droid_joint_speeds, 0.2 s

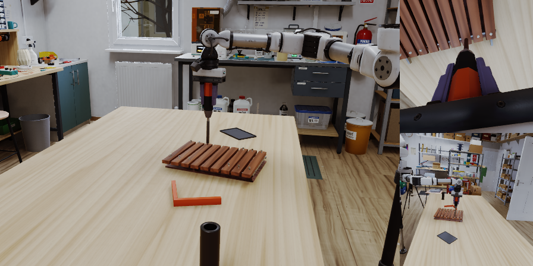R joints 67 95 -89 76 -85 93 -67, 773 -288 206, 0 1 -100, 97 -23 -1, 31. Torso joints 660. Base. Camera 604 1042 494, 14 -95 -29, -99 -15 1

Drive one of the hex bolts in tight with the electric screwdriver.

[-0.02, 0.00, 0.00, -0.02, 0.00, 0.00, 0.00, 1.00, 0.000, 0.000, 0.000, 0.00]
